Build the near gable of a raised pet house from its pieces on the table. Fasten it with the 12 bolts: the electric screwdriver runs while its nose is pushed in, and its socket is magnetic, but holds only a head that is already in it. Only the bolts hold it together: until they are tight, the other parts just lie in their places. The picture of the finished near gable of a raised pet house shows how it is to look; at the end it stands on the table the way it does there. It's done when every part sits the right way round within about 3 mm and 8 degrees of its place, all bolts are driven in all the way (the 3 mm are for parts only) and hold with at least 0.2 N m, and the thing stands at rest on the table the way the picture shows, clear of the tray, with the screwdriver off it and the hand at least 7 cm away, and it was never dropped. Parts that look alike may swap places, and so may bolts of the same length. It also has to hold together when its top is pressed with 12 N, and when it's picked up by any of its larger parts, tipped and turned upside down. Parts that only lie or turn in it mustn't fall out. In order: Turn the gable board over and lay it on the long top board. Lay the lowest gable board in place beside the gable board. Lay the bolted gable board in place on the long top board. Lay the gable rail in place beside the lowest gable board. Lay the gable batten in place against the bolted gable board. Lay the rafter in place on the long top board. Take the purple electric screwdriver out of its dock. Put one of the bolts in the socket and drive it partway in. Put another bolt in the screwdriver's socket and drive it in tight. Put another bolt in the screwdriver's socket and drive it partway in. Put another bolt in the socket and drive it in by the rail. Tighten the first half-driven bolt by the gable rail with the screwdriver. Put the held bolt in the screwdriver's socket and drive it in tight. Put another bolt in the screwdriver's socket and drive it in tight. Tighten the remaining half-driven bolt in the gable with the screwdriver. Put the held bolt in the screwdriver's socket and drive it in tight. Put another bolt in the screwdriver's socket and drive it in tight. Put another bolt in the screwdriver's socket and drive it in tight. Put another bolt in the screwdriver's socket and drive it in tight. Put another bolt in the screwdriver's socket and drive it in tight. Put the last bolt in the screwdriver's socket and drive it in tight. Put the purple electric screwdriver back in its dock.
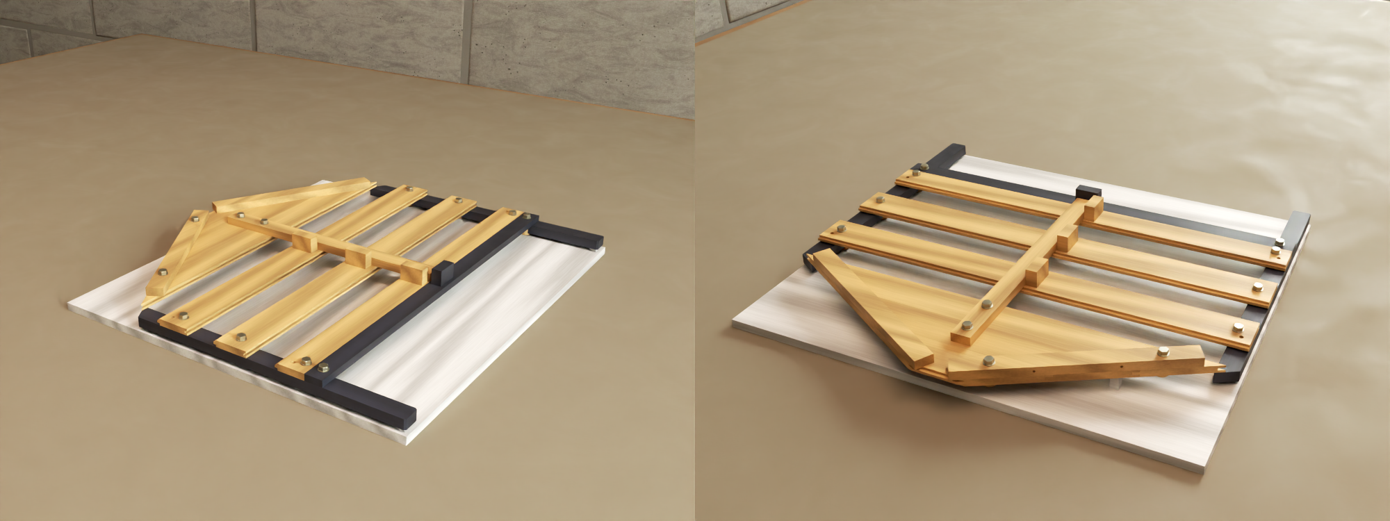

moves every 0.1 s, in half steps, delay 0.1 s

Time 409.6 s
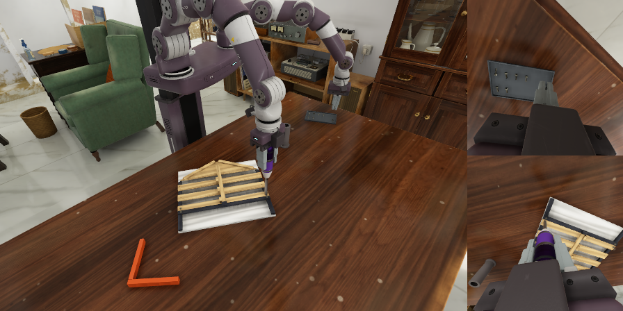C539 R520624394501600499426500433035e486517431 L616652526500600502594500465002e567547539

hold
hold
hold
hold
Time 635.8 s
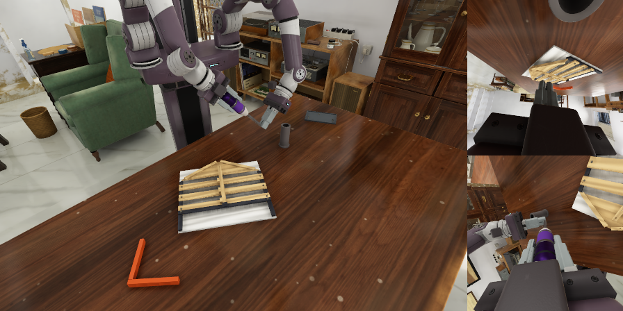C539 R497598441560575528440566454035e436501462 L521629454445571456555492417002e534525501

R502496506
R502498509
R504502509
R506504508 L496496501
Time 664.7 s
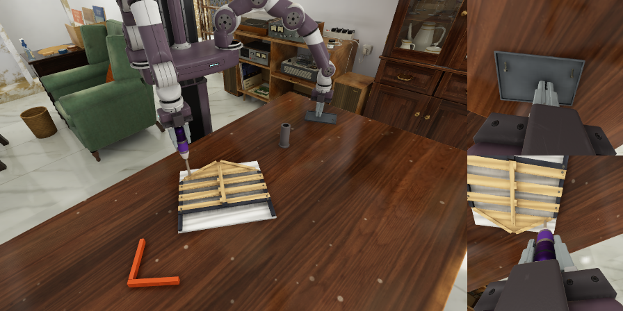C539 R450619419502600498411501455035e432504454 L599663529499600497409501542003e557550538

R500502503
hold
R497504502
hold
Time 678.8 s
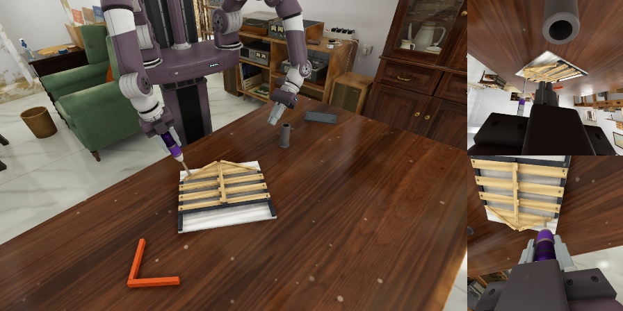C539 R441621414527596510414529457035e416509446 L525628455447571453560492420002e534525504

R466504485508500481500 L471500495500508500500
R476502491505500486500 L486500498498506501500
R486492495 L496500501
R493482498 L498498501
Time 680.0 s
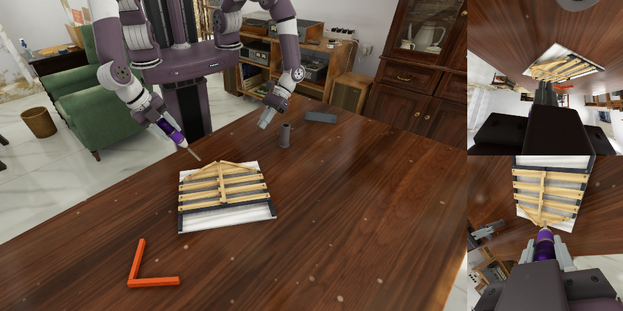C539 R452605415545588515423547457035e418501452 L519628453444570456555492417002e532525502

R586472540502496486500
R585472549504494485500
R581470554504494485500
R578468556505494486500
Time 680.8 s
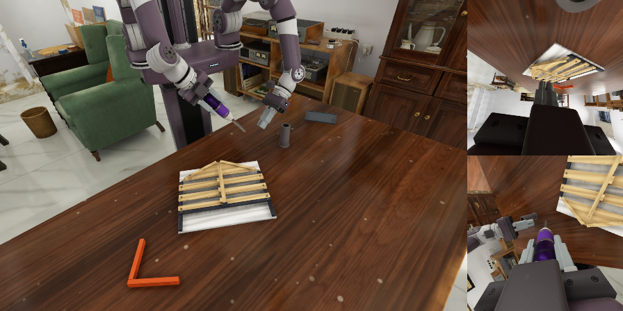C539 R487594435558578524436562454035e431497462 L519628453444570456555492417002e532525502

R519488521
R507492510
R502494506
R501494504502498499500
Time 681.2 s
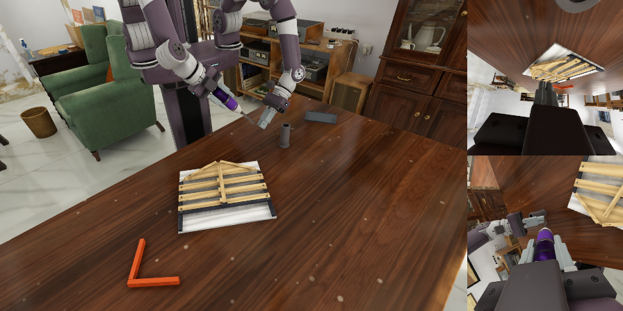C539 R491592439560576526439565455035e432496463 L519628453444570456555492417002e532525502

hold
R498498501500500497500
hold
hold
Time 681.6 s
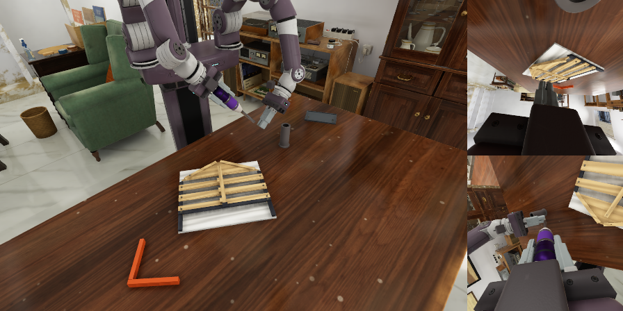C539 R491592439561575527439565455035e432497463 L519628453444570456555492417002e532525502

hold
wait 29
R500498503
R506508505
R512516509
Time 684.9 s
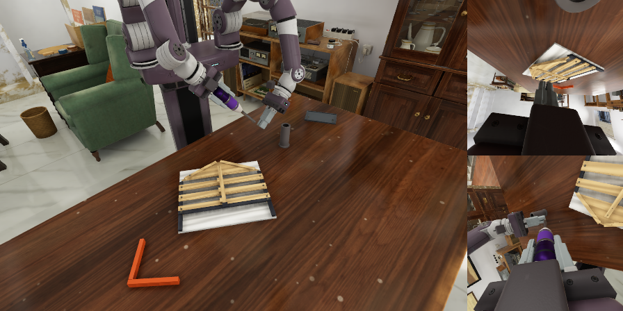C539 R492593439561575527439565455035e433497463 L519628453444570456555492417002e532525502

R512516509
R509514508
R505508506
hold
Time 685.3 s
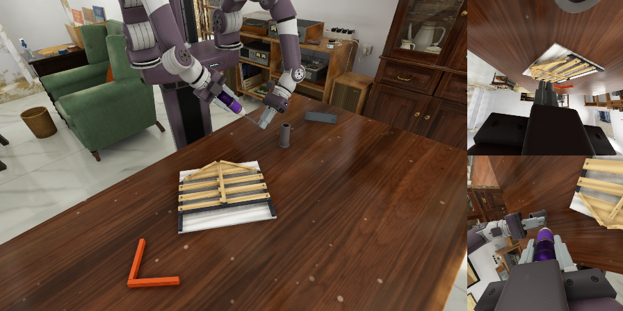C539 R494597441561575527439565455035e435500462 L519629453444570456555492417002e532525502

R501498504 L497496502
R502500506
R500500507
R502500506
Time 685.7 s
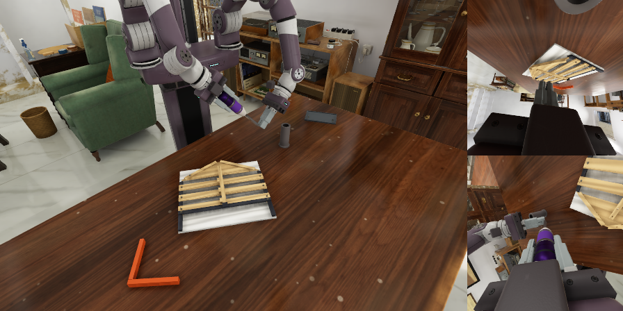C539 R495597441561575526439565454035e435499462 L519629454444571456555492417002e532525502

R504498505
R504498505
R504496505
R502498506
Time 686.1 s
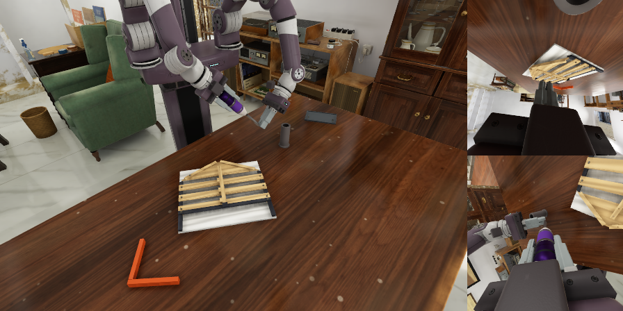C539 R495597441560575526439565454035e435499463 L519629454445571456555492417002e532525502

R503500508
R505504506
R505506506
R504506505
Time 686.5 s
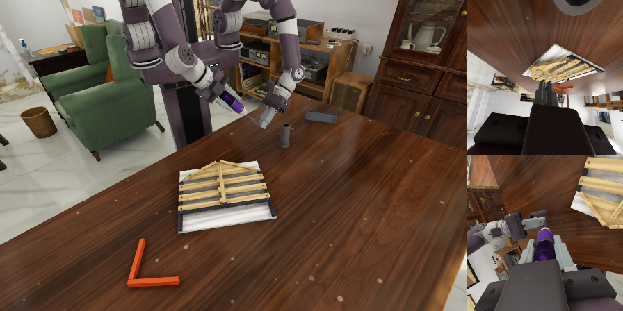C539 R496597442560575526439565454034e436500463 L519629454445571456555492417002e532525502

hold
hold
R498496501
R494494499
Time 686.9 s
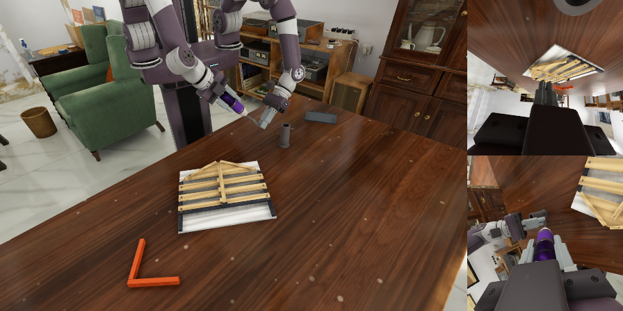C539 R496597442560575526439565454035e436500463 L519629454445571456555492417002e532525502

hold
R498498501
hold
hold
hold
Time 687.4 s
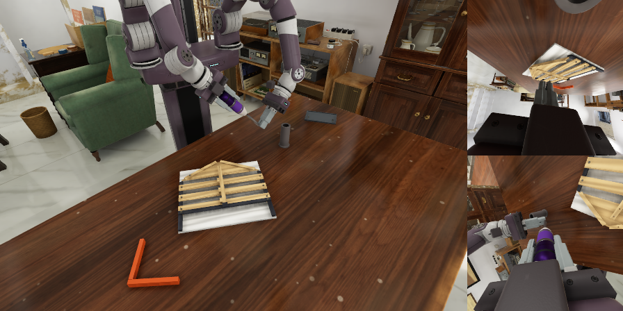C539 R495597442561575527439565454035e435500462 L519628454444570456555492417002e532525502

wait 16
L497498500500500500515
L497498500500500500512
hold
hold
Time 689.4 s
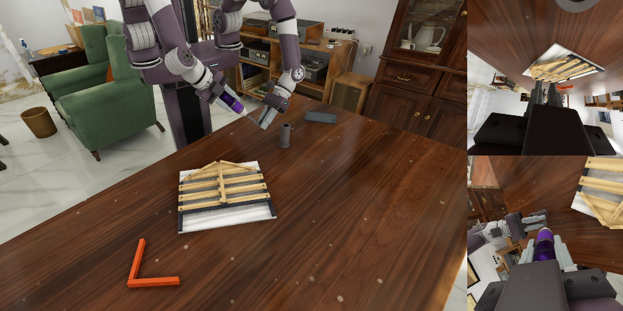C539 R495597442561575527439565455035e436500462 L519628453444570456555492417014e532525502

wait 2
R496494501
R485482496500500500500 L507504510502500496500
R472468489 L519510518506500488500
R468476487496500505500 L523510527504504485500
R467494490490502510500 L521510534497510482500
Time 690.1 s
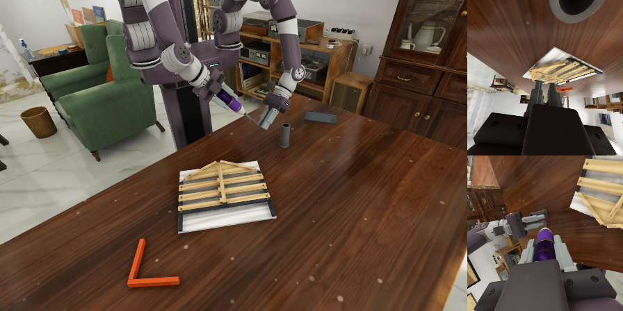C539 R492593440560576526439564454035e432497463 L522630456448574458554491416014e533524503

R471512492486500515500 L523512550490520477500
R470524493484500522500 L529514568487530472500
R470528493481500525500 L532518576486536468500
R468528494481498525500 L531522580486540468500
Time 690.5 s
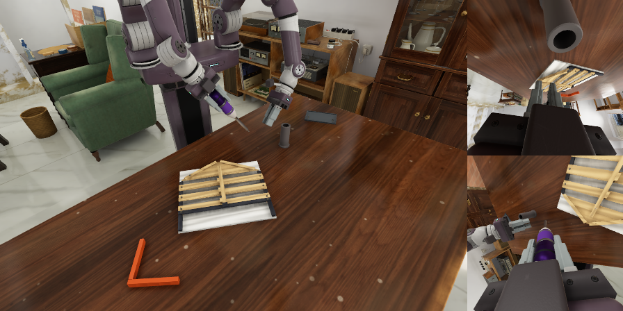C539 R485597438549585517431550449035e432495466 L528633467454580460536476410014e535523510

R468530494483496528500 L528520577487542467500
R467530493485496529500 L527520572487544467500
R468528494485494529500 L527520565487548467500
R469528496486494528500 L530516560487548467500
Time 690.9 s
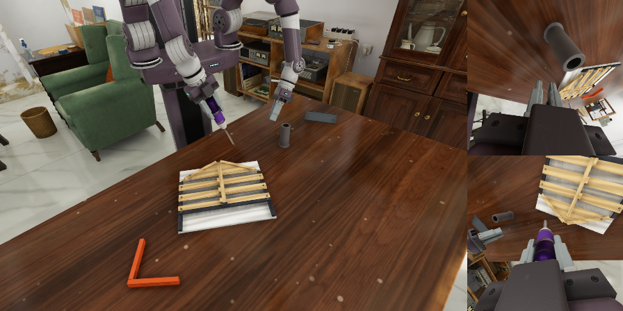C539 R479604436529595507424528442034e436495467 L535638483462585464499461408014e537523518

R469528496488492527500 L534514555489550468500
R468530494488492527500 L534514552489552468500
R474520495491494522500 L536514548490552470500
R483508498495496514500 L539512545490552470500
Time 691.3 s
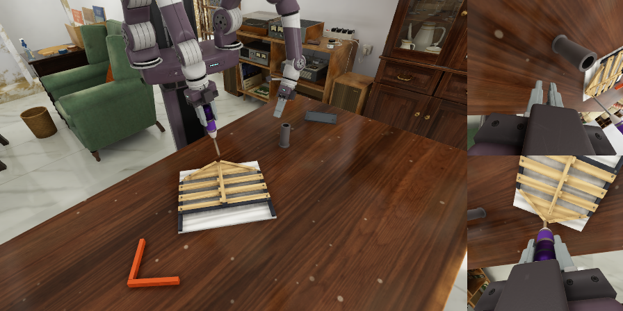C539 R472611435509600499424506436035e441497466 L542641495470590468457458420014e539524525

R488502501496496508500 L541510544491554472500
R491502502498498507500 L544510545493556470500
R492502503 L550512542494556472500
L556514540494556472500
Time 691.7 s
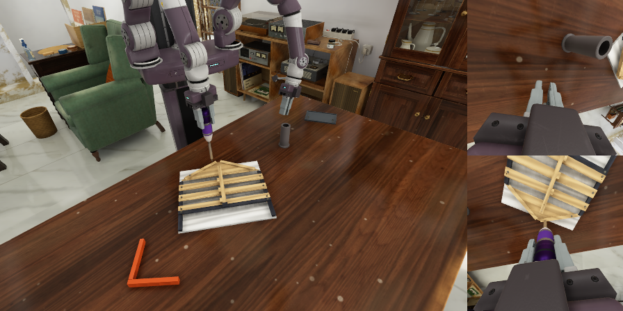C539 R470612435502600498425500434035e442498466 L552644504477593473422466448014e541527531

R497498502500498500500 L562512538495556471500
L569512538497558472500
L576510538499558473500
L583508540499558473500
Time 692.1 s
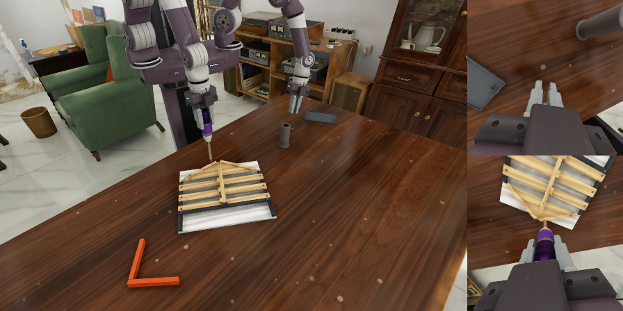C539 R470613435502600498425500434035e442498466 L566647512485596477403481487014e544531535

L581514544502556473500
L575522546503554475500
L550530532502538483500
L522532516501518492500
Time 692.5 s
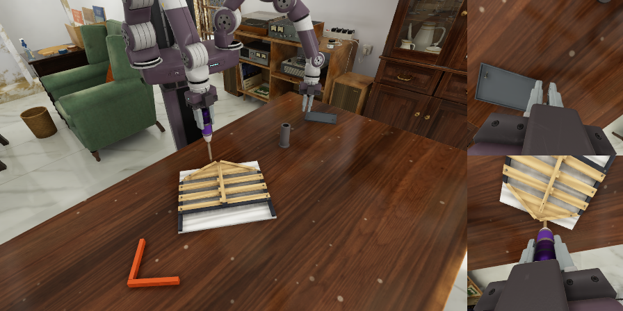C539 R470613435502600498425500434035e442498466 L583651520493598482404499527014e549538539

L506524505502506496500
L502514503
L501506502500500497500
hold
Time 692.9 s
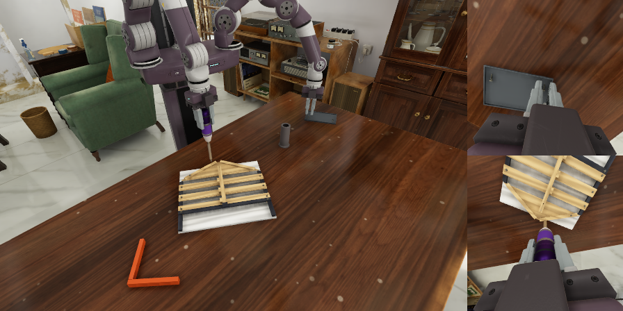C539 R470613435502600498425500434035e442498466 L585656521494598483405500531014e550541539

L498498501
hold
hold
hold
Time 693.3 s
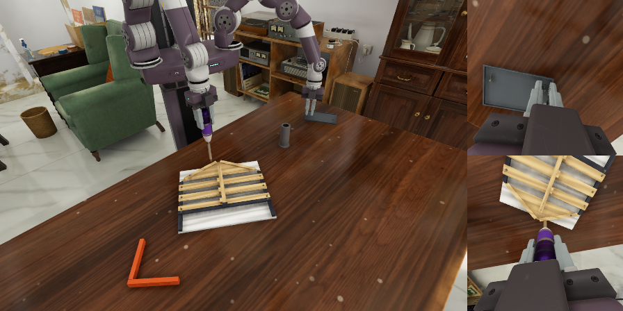C539 R470613435502600498425500434035e442498466 L585656522495598483405501531014e550541539

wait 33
R497498500
R497502500
R497504500
R497506500
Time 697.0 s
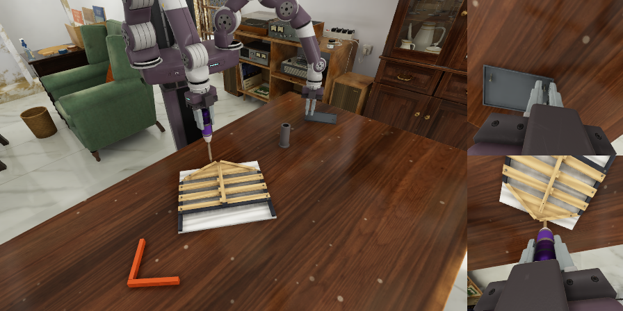C539 R470613435502600498425500434035e443499465 L585656522495598483405501531014e550541539

R497506500
hold
R498500501
hold
